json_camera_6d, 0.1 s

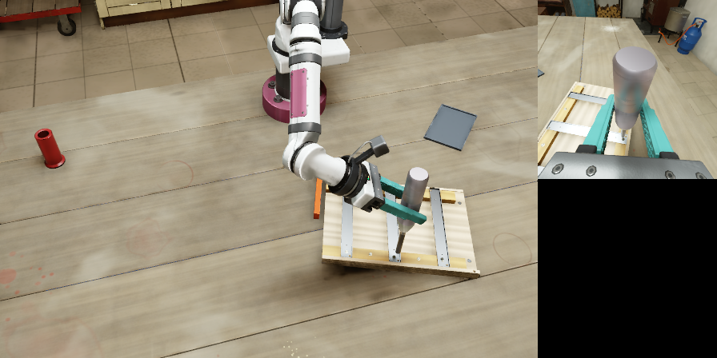R 265 53 944, 85 36 38, 0 73 -69, 36. Camera 1668, 0 -67 -74
{"arm": {"position": [0.265, 0.053, 0.944], "rotation": [0.519, -0.586, -0.622, 0.000, 0.728, -0.686], "gripper": 0.036}}

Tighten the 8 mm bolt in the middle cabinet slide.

{"arm": {"position": [0.260, 0.040, 0.942], "rotation": [0.496, -0.631, -0.597, 0.008, 0.691, -0.723], "gripper": 0.000}}
